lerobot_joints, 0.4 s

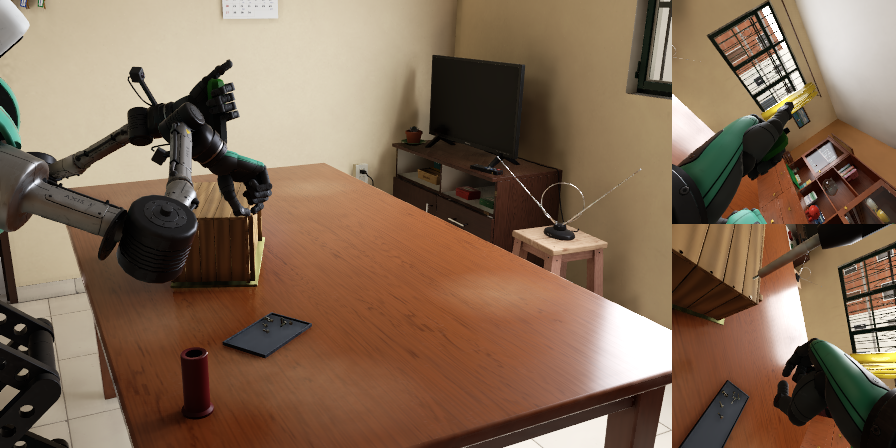R joints 71 26 -63 111 30 -94 23, 528 -37 201, 23 -39 -89, 83 56 -3, 0, tips 18 36 106, 18 58 108, 6 43 74, -10 40 66, -21 39 60. L joints 32 47 -26 129 -1 -19 146, 522 73 424, 31 -92 24, -92 -35 -16, 0, tips 67 -95 79, 21 -38 82, 5 -29 72, -11 -30 71, -29 -43 75. Torso joints 233. Base. Camera 156 -1243 582, 39 87 -30, 91 -41 0
{"right_j1.pos": 70.7, "right_j2.pos": 25.9, "right_j3.pos": -63.2, "right_j4.pos": 110.8, "right_j5.pos": 30.1, "right_j6.pos": -94.1, "right_j7.pos": 22.8, "right_grip.pos": 0, "right_thumb_x.pos": 17.7, "right_thumb_y.pos": 35.9, "right_thumb_z.pos": 106.5, "right_index_x.pos": 18.4, "right_index_y.pos": 57.9, "right_index_z.pos": 107.7, "right_middle_x.pos": 6.1, "right_middle_y.pos": 43.3, "right_middle_z.pos": 74.3, "right_ring_x.pos": -9.7, "right_ring_y.pos": 39.9, "right_ring_z.pos": 66.0, "right_little_x.pos": -21.4, "right_little_y.pos": 38.7, "right_little_z.pos": 59.7, "left_j1.pos": 31.9, "left_j2.pos": 47.4, "left_j3.pos": -25.6, "left_j4.pos": 129.1, "left_j5.pos": -0.8, "left_j6.pos": -18.8, "left_j7.pos": 146.5, "left_grip.pos": 0, "left_thumb_x.pos": 67.1, "left_thumb_y.pos": -94.6, "left_thumb_z.pos": 78.7, "left_index_x.pos": 21.2, "left_index_y.pos": -37.6, "left_index_z.pos": 82.3, "left_middle_x.pos": 5.5, "left_middle_y.pos": -28.8, "left_middle_z.pos": 71.6, "left_ring_x.pos": -10.6, "left_ring_y.pos": -29.7, "left_ring_z.pos": 71.0, "left_little_x.pos": -28.6, "left_little_y.pos": -43.4, "left_little_z.pos": 75.4, "t1.pos": 233.3, "forward.pos": 0.0, "left.pos": 0.0, "turn_left.pos": 0.0}

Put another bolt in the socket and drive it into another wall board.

{"right_j1.pos": 70.0, "right_j2.pos": 22.6, "right_j3.pos": -58.5, "right_j4.pos": 105.9, "right_j5.pos": 36.0, "right_j6.pos": -98.5, "right_j7.pos": 27.7, "right_grip.pos": 0, "right_thumb_x.pos": 16.9, "right_thumb_y.pos": 36.4, "right_thumb_z.pos": 106.6, "right_index_x.pos": 18.3, "right_index_y.pos": 57.6, "right_index_z.pos": 107.5, "right_middle_x.pos": 5.7, "right_middle_y.pos": 43.8, "right_middle_z.pos": 74.2, "right_ring_x.pos": -9.8, "right_ring_y.pos": 39.8, "right_ring_z.pos": 66.0, "right_little_x.pos": -21.3, "right_little_y.pos": 38.7, "right_little_z.pos": 59.7, "left_j1.pos": 24.1, "left_j2.pos": 45.1, "left_j3.pos": -22.9, "left_j4.pos": 128.3, "left_j5.pos": -4.6, "left_j6.pos": -14.0, "left_j7.pos": 144.9, "left_grip.pos": 0, "left_thumb_x.pos": 64.0, "left_thumb_y.pos": -95.6, "left_thumb_z.pos": 79.8, "left_index_x.pos": 21.3, "left_index_y.pos": -37.1, "left_index_z.pos": 80.1, "left_middle_x.pos": 5.5, "left_middle_y.pos": -30.8, "left_middle_z.pos": 66.6, "left_ring_x.pos": -10.6, "left_ring_y.pos": -31.1, "left_ring_z.pos": 67.5, "left_little_x.pos": -28.7, "left_little_y.pos": -43.3, "left_little_z.pos": 74.7, "t1.pos": 233.4, "forward.pos": -0.1, "left.pos": 0.0, "turn_left.pos": 0.0}
